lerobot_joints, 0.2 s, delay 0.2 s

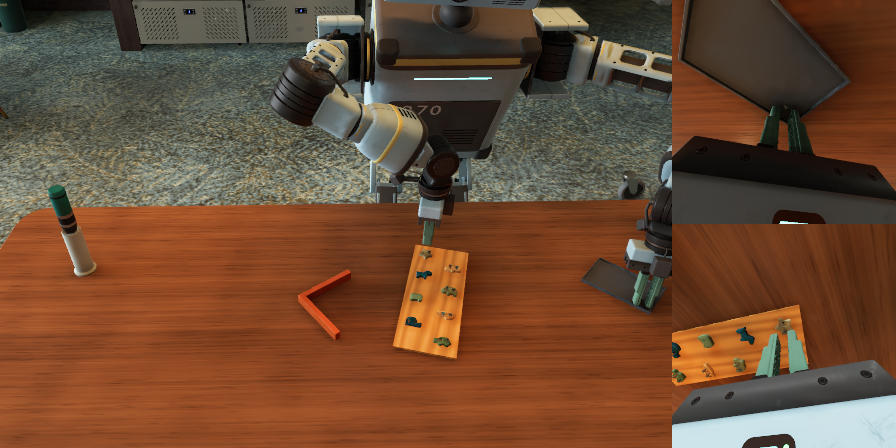R joints 134 17 -121 121 -91 60 25, 369 -55 63, 0 0 -100, -97 26 0, 12. L joints 120 64 -116 101 -100 53 -157, 528 375 17, 23 -8 -97, 30 95 0, 13. Torso joints 384. Base. Camera 1353 -278 893, -78 1 -63, 2 100 0
{"right_j1.pos": 133.5, "right_j2.pos": 16.7, "right_j3.pos": -121.0, "right_j4.pos": 120.8, "right_j5.pos": -90.8, "right_j6.pos": 60.0, "right_j7.pos": 25.3, "right_grip.pos": 11, "left_j1.pos": 119.9, "left_j2.pos": 63.7, "left_j3.pos": -115.6, "left_j4.pos": 100.6, "left_j5.pos": -99.9, "left_j6.pos": 52.5, "left_j7.pos": -157.0, "left_grip.pos": 12, "t1.pos": 384.5, "forward.pos": 0.0, "left.pos": 0.0, "turn_left.pos": 0.0}

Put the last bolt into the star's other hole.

{"right_j1.pos": 133.5, "right_j2.pos": 16.6, "right_j3.pos": -120.9, "right_j4.pos": 120.7, "right_j5.pos": -90.7, "right_j6.pos": 60.0, "right_j7.pos": 25.3, "right_grip.pos": 11, "left_j1.pos": 119.8, "left_j2.pos": 63.7, "left_j3.pos": -115.7, "left_j4.pos": 100.6, "left_j5.pos": -100.2, "left_j6.pos": 52.5, "left_j7.pos": -156.8, "left_grip.pos": 7, "t1.pos": 384.4, "forward.pos": 0.0, "left.pos": 0.0, "turn_left.pos": 0.0}
